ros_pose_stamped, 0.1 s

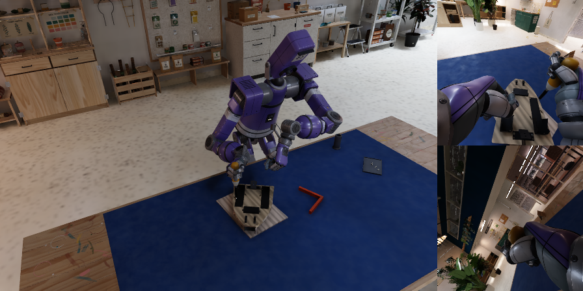R 482 -436 269, 100 -2 8, -2 -100 5, 0, tips 36 63 103, 20 36 70, 6 34 70, -9 32 64. L 421 -272 207, -37 -49 -79, -92 29 25, 0, tips 35 -65 102, 21 -42 64, 5 -40 64, -10 -38 58. Base. Camera 1393 -945 1104, -77 34 -54, 44 90 -5
right_pose: {position: {x: 0.4823, y: -0.4360, z: 0.2688}, orientation: {x: 0.677, y: 0.012, z: 0.735, w: 0.025}}
right_gripper: {position: 0.0000}
right_thumb: {thumb_x: 0.0358, thumb_y: 0.0632, thumb_z: 0.1027}
right_index: {index_x: 0.0199, index_y: 0.0356, index_z: 0.0705}
right_middle: {middle_x: 0.0056, middle_y: 0.0345, middle_z: 0.0697}
right_ring: {ring_x: -0.0088, ring_y: 0.0321, ring_z: 0.0635}
left_pose: {position: {x: 0.4213, y: -0.2725, z: 0.2074}, orientation: {x: 0.590, y: -0.740, z: 0.084, w: 0.314}}
left_gripper: {position: 0.0000}
left_thumb: {thumb_x: 0.0347, thumb_y: -0.0646, thumb_z: 0.1022}
left_index: {index_x: 0.0210, index_y: -0.0423, index_z: 0.0638}
left_middle: {middle_x: 0.0052, middle_y: -0.0400, middle_z: 0.0639}
left_ring: {ring_x: -0.0103, ring_y: -0.0381, ring_z: 0.0583}
base: {forward: 0.0000, left: 0.0000, turn_left: 0.000}

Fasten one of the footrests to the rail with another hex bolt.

right_pose: {position: {x: 0.4813, y: -0.4359, z: 0.2517}, orientation: {x: 0.679, y: 0.013, z: 0.733, w: 0.025}}
right_thumb: {thumb_x: 0.0342, thumb_y: 0.0656, thumb_z: 0.1014}
right_index: {index_x: 0.0206, index_y: 0.0445, index_z: 0.0575}
right_middle: {middle_x: 0.0056, middle_y: 0.0442, middle_z: 0.0594}
right_ring: {ring_x: -0.0093, ring_y: 0.0412, ring_z: 0.0527}
left_pose: {position: {x: 0.4211, y: -0.2723, z: 0.2076}, orientation: {x: 0.589, y: -0.739, z: 0.084, w: 0.314}}
left_thumb: {thumb_x: 0.0346, thumb_y: -0.0653, thumb_z: 0.1019}
left_index: {index_x: 0.0211, index_y: -0.0421, index_z: 0.0646}
left_middle: {middle_x: 0.0053, middle_y: -0.0404, middle_z: 0.0640}
left_ring: {ring_x: -0.0104, ring_y: -0.0382, ring_z: 0.0591}
base: {forward: 0.0000, left: 0.0002, turn_left: 0.000}
